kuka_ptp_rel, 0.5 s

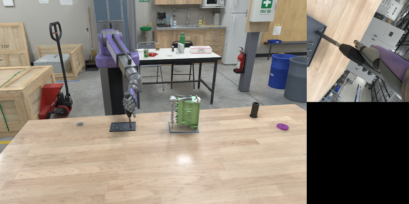R joints -17 73 129 -80 -33 8, 796 85 147, 52 -79 -34, 81 58 -11, 0, tips 65 96 79, 21 46 90, 5 37 84, -11 34 79, -28 42 74. Torso joints 679. Base. Camera 1833 150 659, -90 9 -42, 11 99 -1

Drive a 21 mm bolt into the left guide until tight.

PTP_REL {A1 -0.09, A2 0.16, A3 4.9, A4 0.39, A5 -0.14, A6 -0.46}
